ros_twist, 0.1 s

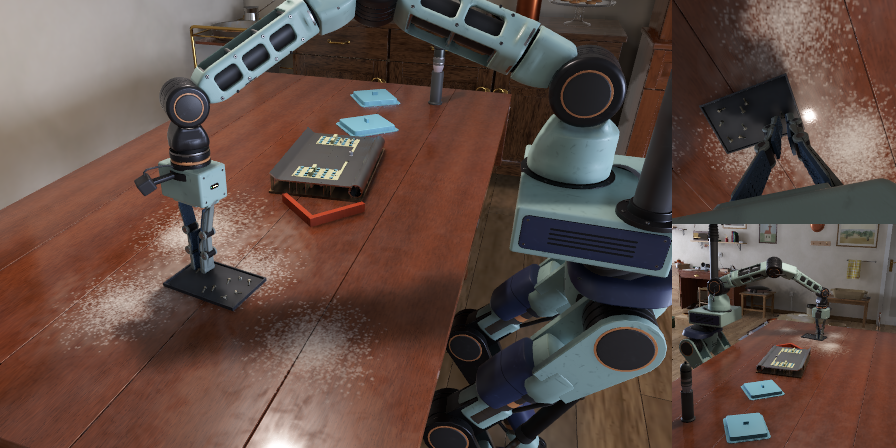R 607 245 23, 1 4 -100, 98 -22 0, 10. Base. Camera 107 933 554, 30 -82 -49, -94 -34 0

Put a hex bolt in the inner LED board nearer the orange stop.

twist: {linear: {x: 0.000, y: 0.000, z: 0.000}, angular: {x: 0.00, y: 0.00, z: 0.00}}
gripper: {position: 0.005}
cmd_vel: {linear: {x: 0.000, y: 0.000}, angular: {z: 0.00}}
